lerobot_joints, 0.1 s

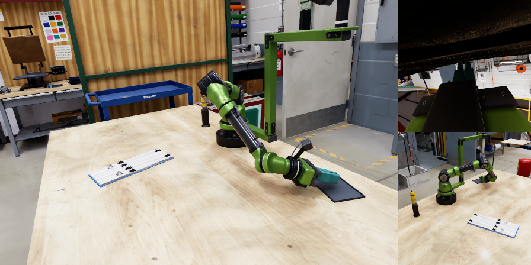R joints -42 67 40 90 30 58 32, -31 508 37, -88 33 -34, -35 -94 0, 6. Camera 621 1013 473, -38 -86 -33, -90 43 -8
{"j1.pos": -41.6, "j2.pos": 67.0, "j3.pos": 40.3, "j4.pos": 90.3, "j5.pos": 30.3, "j6.pos": 57.9, "j7.pos": 31.8, "grip.pos": 7}

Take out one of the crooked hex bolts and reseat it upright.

{"j1.pos": -39.0, "j2.pos": 63.2, "j3.pos": 40.6, "j4.pos": 94.4, "j5.pos": 32.9, "j6.pos": 55.1, "j7.pos": 32.7, "grip.pos": 0}
